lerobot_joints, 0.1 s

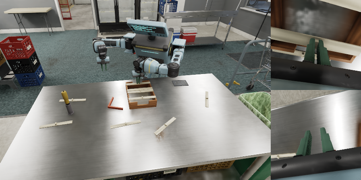R joints 121 76 -80 122 -84 99 16, 411 -371 941, 0 -1 -100, -50 86 -1, 22. L joints 115 8 -92 110 -95 89 132, 371 -38 849, 0 0 -100, 51 -86 0, 7. Torso joints 362. Base. Camera 1532 400 1681, -74 -30 -60, -37 93 0
{"right_j1.pos": 121.0, "right_j2.pos": 76.2, "right_j3.pos": -80.1, "right_j4.pos": 122.0, "right_j5.pos": -84.3, "right_j6.pos": 99.1, "right_j7.pos": 16.2, "right_grip.pos": 20, "left_j1.pos": 115.5, "left_j2.pos": 8.0, "left_j3.pos": -91.8, "left_j4.pos": 109.7, "left_j5.pos": -95.2, "left_j6.pos": 89.3, "left_j7.pos": 132.0, "left_grip.pos": 6, "t1.pos": 361.6, "forward.pos": 0.0, "left.pos": 0.0, "turn_left.pos": 0.0}

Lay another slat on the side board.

{"right_j1.pos": 121.0, "right_j2.pos": 76.3, "right_j3.pos": -80.1, "right_j4.pos": 122.0, "right_j5.pos": -84.3, "right_j6.pos": 98.9, "right_j7.pos": 16.1, "right_grip.pos": 20, "left_j1.pos": 115.4, "left_j2.pos": 8.1, "left_j3.pos": -91.8, "left_j4.pos": 109.5, "left_j5.pos": -95.3, "left_j6.pos": 89.3, "left_j7.pos": 131.8, "left_grip.pos": 19, "t1.pos": 361.6, "forward.pos": 0.0, "left.pos": -0.2, "turn_left.pos": 0.0}
